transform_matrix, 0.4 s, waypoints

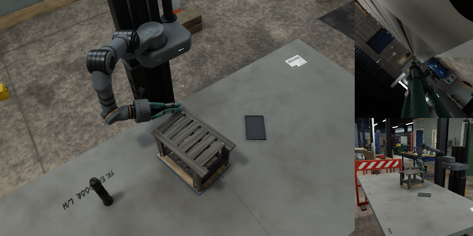R 439 -93 235, 26 93 -25, -7 -25 -97, 9. Base. Camera 1176 -459 1242, -54 26 -80, 53 84 -8
matrix: 0.964 -0.066 0.259 0.439 -0.267 -0.245 0.932 -0.093 0.002 -0.967 -0.254 0.235; gripper: 0.009
base: 0.000 0.000 0.000

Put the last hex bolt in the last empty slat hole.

matrix: 0.963 -0.067 0.260 0.440 -0.268 -0.247 0.931 -0.094 0.001 -0.967 -0.256 0.232; gripper: 0.008
